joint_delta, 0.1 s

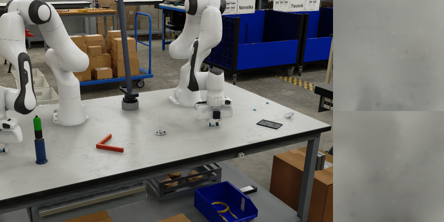R joints -58 25 0 145 -2 10 -26, 301 -731 15, 0 0 -100, -50 -87 0, 32. L joints 8 22 1 154 -7 5 1, 448 286 15, 0 0 -100, 25 97 0, 32. Camera 1992 -768 749, -84 42 -34, 45 89 1

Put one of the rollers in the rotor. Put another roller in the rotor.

R500500500500500501500468 L500500500500500500500468
